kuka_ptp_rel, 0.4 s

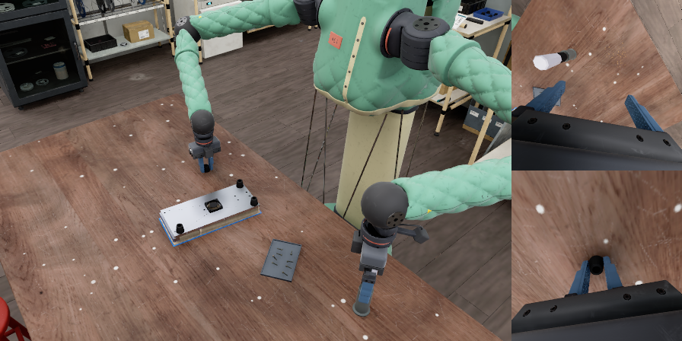R joints 63 55 -95 117 -118 73 -14, 595 -235 16, 1 0 -100, -99 16 0, 25. L joints 77 78 -79 101 87 -88 -32, 699 610 292, 0 0 -100, 81 58 0, 110. Torso joints 754. Base. Camera 1260 940 1061, -48 -62 -62, -79 61 0

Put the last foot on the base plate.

R: PTP_REL {A1 3.11, A2 0.56, A3 0.95, A4 2.02, A5 3.68, A6 2.80, A7 -0.19}
R: GRIP(20.7)
L: GRIP(110.0)
